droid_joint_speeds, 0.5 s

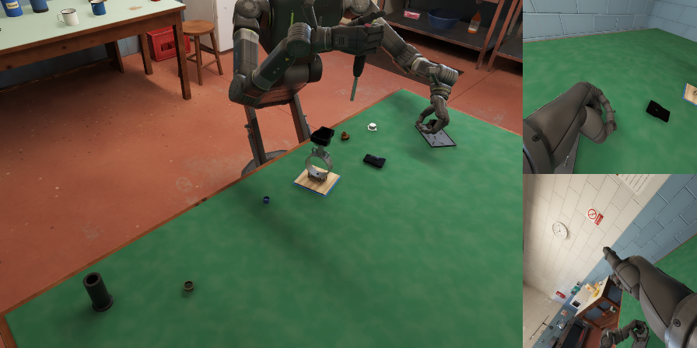R joints 61 17 -21 97 80 -49 67, 552 1 471, -15 99 8, 98 14 10, 0, tips 65 95 80, 22 50 78, 5 46 75, -12 45 74, -29 50 76. L joints 31 44 -19 93 71 -57 31, 557 244 81, 2 -67 -74, -100 -7 4, 0, tips 18 -40 106, 19 -53 108, 6 -44 68, -10 -41 61, -21 -40 55. Torso joints 248. Base. Camera 1455 -642 835, -73 24 -64, 32 95 0

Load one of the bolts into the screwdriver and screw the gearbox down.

[0.00, 0.00, 0.00, 0.00, 0.00, 0.00, 0.00, 1.00, 0.000, 0.000, 0.000, 0.000, 0.000, 0.000, 0.000, 0.000, 0.000, 0.000, 0.000, 0.000, 0.000, 0.000, 0.000, -0.02, -0.33, 0.07, -0.15, 0.37, 0.14, -0.13, 1.00, 0.000, 0.000, 0.000, 0.000, 0.000, 0.000, 0.000, 0.000, 0.000, 0.000, 0.000, 0.000, 0.000, 0.000, 0.000, 0.000, 0.000, 0.000, 0.000]
